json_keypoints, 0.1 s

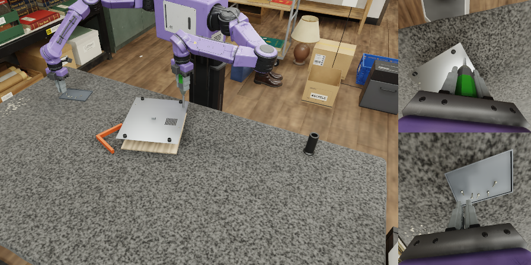R 585 -427 48, 4 2 -100, -34 94 0, 10. L 351 195 193, -1 1 -100, 18 98 0, 33. Base. Camera 1252 940 919, -62 -45 -65, -60 80 1
{"right": {"points": [580.4, -429.0, 167.5, 589.5, -441.1, 47.5, 579.6, -413.2, 47.6]}, "left": {"points": [352.8, 194.8, 313.1, 355.7, 221.7, 193.2, 346.4, 169.2, 193.1]}, "base": [0.0, 0.0, 0.000]}

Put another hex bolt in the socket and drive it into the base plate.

{"right": {"points": [580.6, -429.1, 167.2, 589.8, -441.2, 47.2, 579.9, -413.1, 47.3]}, "left": {"points": [352.9, 194.7, 310.8, 354.6, 216.2, 190.7, 346.9, 173.7, 190.8]}, "base": [-0.1, 0.0, 0.000]}
